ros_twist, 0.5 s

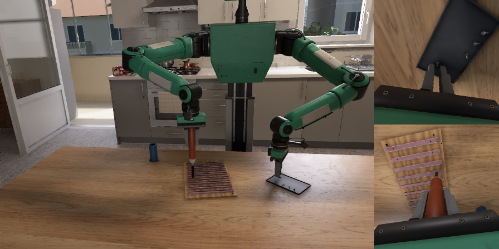R 596 -200 180, -2 -1 -100, 21 -98 0, 29. L 533 154 25, 0 0 -100, 93 -38 0, 11. Base. Camera 1617 -32 606, -93 -17 -32, -17 99 -4

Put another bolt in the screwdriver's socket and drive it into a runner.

right_twist: {linear: {x: 0.000, y: 0.001, z: 0.000}, angular: {x: 0.00, y: 0.00, z: 0.00}}
right_gripper: {position: 0.000}
left_twist: {linear: {x: 0.003, y: -0.001, z: -0.020}, angular: {x: 0.00, y: 0.00, z: 0.07}}
left_gripper: {position: 0.010}
cmd_vel: {linear: {x: 0.000, y: 0.000}, angular: {z: 0.000}}
